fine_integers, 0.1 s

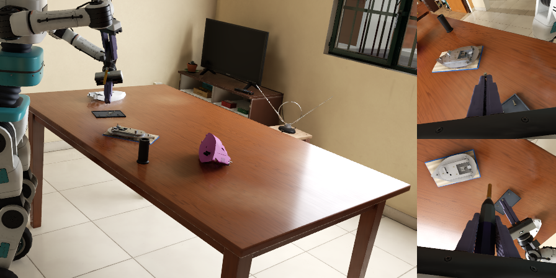R 414 86 331, 20 29 -94, -69 72 7, 29. L 413 216 93, -3 -81 -59, -96 19 -21, 2. Base. Camera 335 -2084 726, 24 92 -32, 97 -21 12
41427,8617,33094,-10422,26350,2826,2899,41280,21609,9303,14082,-19228,9542,163,0,0,0

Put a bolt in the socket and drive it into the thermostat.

40883,13271,32861,-10243,25591,2733,1899,40671,19718,11408,13116,-16095,10712,9,-14,-1,-3
